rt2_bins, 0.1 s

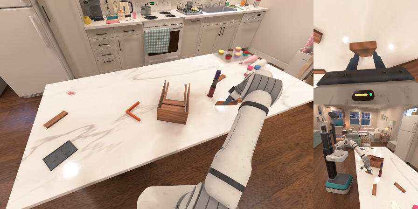R 682 -359 79, 23 23 -95, -71 70 0, 42. Base. Head -2 45. Camera 5 147 730, 71 -2 -70, -3 -100 0

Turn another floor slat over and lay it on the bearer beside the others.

0 130 136 132 112 143 129 180 128 128 128 128 128
